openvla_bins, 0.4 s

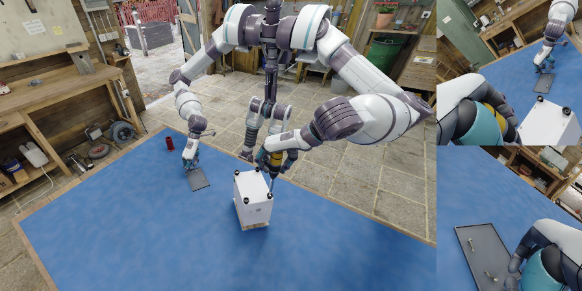R -142 123 1141, 3 79 61, -49 55 -68, 0, tips 24 44 133, 27 73 135, 8 54 93. L 187 72 675, 2 76 65, 96 17 -23, 27, tips 22 -33 153, 34 -77 155, 10 -82 154. Base. Camera 843, -5 -77 -64

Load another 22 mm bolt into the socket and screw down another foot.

128 128 128 128 128 128 1 128 128 128 128 128 128 128 128 128 130 131 131 128 128 128 25 128 128 128 128 128 128 128 128 128 128 128 128
